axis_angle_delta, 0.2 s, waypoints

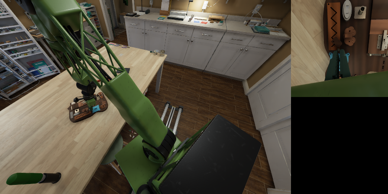R 605 212 24, 0 31 -95, 100 5 2, 5. Base. Camera -2 146 710, 48 -41 -78, -65 -76 0

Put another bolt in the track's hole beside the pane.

position: 0.0 0.0 -0.4; rotation: -0.54 -0.46 0.70 0.9; gripper: 0.0
base: 0.0 -0.1 0.0
